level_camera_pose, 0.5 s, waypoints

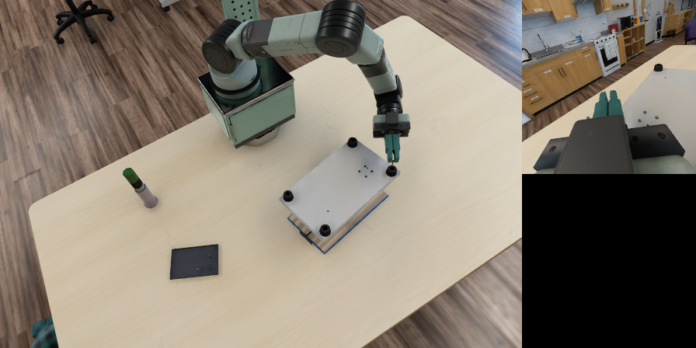R 245 876 606, -9 14 -99, -99 5 10, 6. Camera 1084, -11 83 55, 99 13 0
R561719402491514401401505510006

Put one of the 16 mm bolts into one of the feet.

R562726402492514401401505509000
